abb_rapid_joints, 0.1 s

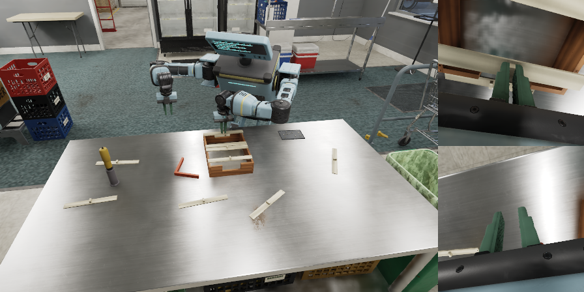R joints 121 76 -80 122 -84 99 16, 412 -371 942, 1 -1 -100, -50 87 -1, 22. L joints 117 8 -90 110 -93 91 132, 372 -39 869, 0 0 -100, 50 -87 0, 7. Torso joints 362. Base. Camera 1532 400 1681, -74 -30 -60, -37 93 0
T_ROB_R: MoveAbsJ [121.1,76.2,-80.0,122.0,-84.2,99.2,16.2], vmax, fine, tool0;
T_ROB_R: g_MoveTo 21.7;
T_ROB_L: MoveAbsJ [117.3,7.9,-90.0,109.7,-92.7,90.7,131.8], vmax, fine, tool0;
T_ROB_L: g_MoveTo 6.7;
Set_torso [361.6];
Set_base [0.0,0.0,0.0];

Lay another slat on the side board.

T_ROB_R: MoveAbsJ [121.0,76.3,-80.1,122.1,-84.2,98.9,16.1], vmax, fine, tool0;
T_ROB_L: MoveAbsJ [116.3,8.1,-91.0,109.8,-94.1,89.9,131.7], vmax, fine, tool0;
T_ROB_L: g_MoveTo 0.0;
Set_base [0.0,-0.2,0.0];
